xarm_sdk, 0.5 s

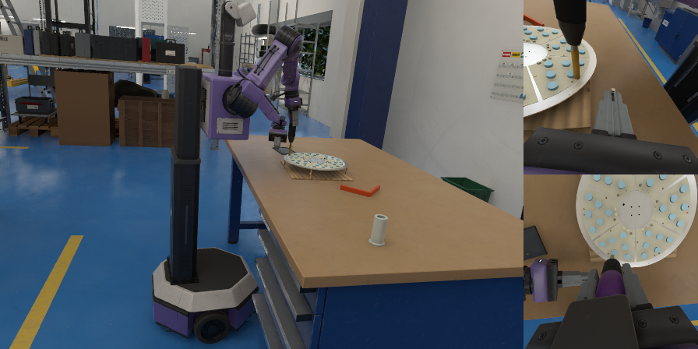R 406 42 219, 19 -1 -98, -4 -100 1, 36. L 362 126 80, -31 -86 -40, -94 34 0, 2. Base. Camera -311 -1701 523, 30 91 -29, 95 -29 8
right.set_servo_cartesian([406.3, 41.9, 219.3, 179.7, -11.0, -2.0])
right.set_gripper_position(322)
left.set_servo_cartesian([361.8, 125.8, 80.4, -179.9, -66.6, -110.0])
left.set_gripper_position(17)
base.move(0.0, 0.0, 0.0)

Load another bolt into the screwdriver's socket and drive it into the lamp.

right.set_servo_cartesian([398.2, 54.5, 276.2, 179.5, -10.9, -2.2])
right.set_gripper_position(1)
left.set_servo_cartesian([362.3, 126.0, 80.1, -180.1, -66.6, -109.8])
left.set_gripper_position(0)
base.move(-0.1, 0.0, 0.0)
